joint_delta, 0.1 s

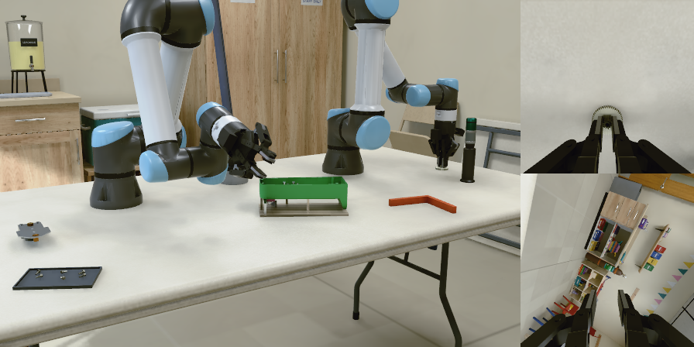R joints 2 29 129 233 95 66, 664 -286 208, 97 -6 -25, 25 42 87, 30. L joints -84 2 142 143 90 6, 227 750 33, -1 0 -100, 100 0 -1, 12. Camera 1699 -909 452, -84 50 -21, 51 86 0

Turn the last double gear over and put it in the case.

L501495498493500501488
